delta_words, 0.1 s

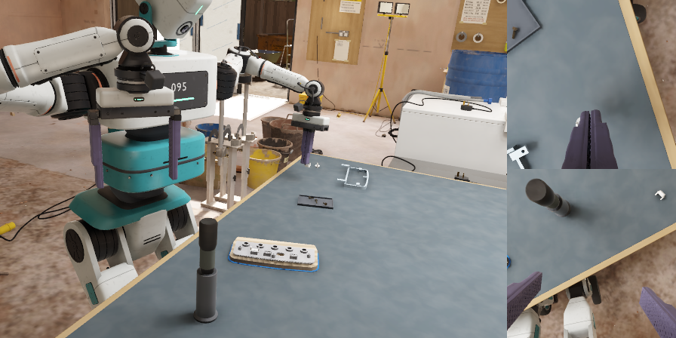R -202 302 796, 0 100 0, -89 0 -46, 128. L 219 489 1547, -5 99 -11, -82 3 57, 1. Base. Camera 566, 2 33 95, 100 -6 0

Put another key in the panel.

R right 1 up 1 L left 2 up 2 near 52 cw 13 tipright 2 close 1
